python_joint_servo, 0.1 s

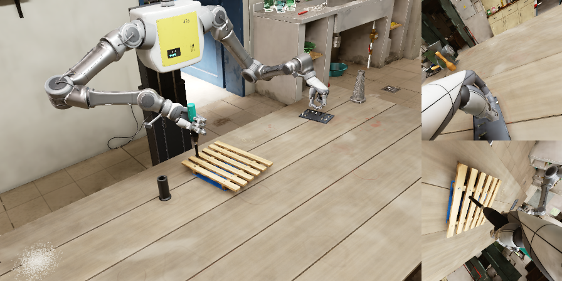R joints 22 72 -43 131 48 -26 -84, 596 -239 216, 94 19 -29, -32 83 -46, 0, tips 25 80 121, 25 85 105, 6 49 81, -12 47 78. L joints 6 31 3 109 25 -78 28, 573 448 69, 1 -15 -99, -96 -28 3, 0, tips 19 -46 122, 20 -58 124, 7 -49 68, -11 -46 61. Torso joints 751. Base. Camera 1603 -912 876, -71 50 -50, 61 79 -7
right.servo_j([0.376, 1.263, -0.754, 2.286, 0.837, -0.457, -1.469])
right.gripper.move(0.000)
right.move_thumb(0.025, 0.080, 0.121)
right.move_index(0.025, 0.085, 0.105)
right.move_middle(0.006, 0.049, 0.081)
right.move_ring(-0.012, 0.047, 0.078)
left.servo_j([0.100, 0.541, 0.048, 1.909, 0.432, -1.366, 0.495])
left.gripper.move(0.000)
left.move_thumb(0.019, -0.046, 0.122)
left.move_index(0.020, -0.058, 0.124)
left.move_middle(0.007, -0.049, 0.068)
left.move_ring(-0.011, -0.046, 0.061)
torso.move(0.751)
base.move(0.000, 0.000, 0.000)

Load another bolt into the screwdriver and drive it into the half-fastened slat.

right.servo_j([0.442, 1.180, -0.753, 2.293, 0.787, -0.571, -1.397])
right.move_thumb(0.028, 0.096, 0.109)
right.move_index(0.025, 0.078, 0.103)
right.move_middle(0.006, 0.049, 0.076)
right.move_ring(-0.012, 0.047, 0.073)
left.servo_j([0.135, 0.527, 0.095, 1.894, 0.587, -1.385, 0.495])
left.gripper.move(0.001)
left.move_thumb(0.020, -0.054, 0.119)
left.move_index(0.022, -0.048, 0.118)
left.move_ring(-0.011, -0.046, 0.060)
